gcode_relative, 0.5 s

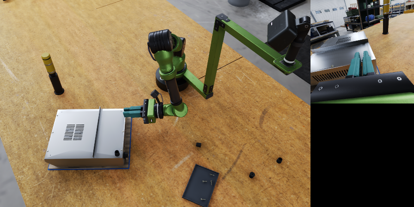R 323 113 84, 79 -59 -14, -60 -80 0, 10. Camera 634 804 997, -36 -55 -75, -83 56 -1

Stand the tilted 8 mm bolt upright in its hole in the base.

G91 G1 X-1.7 Y1.1 Z2.0 A0.0 B0.0 C0.0 S0.0
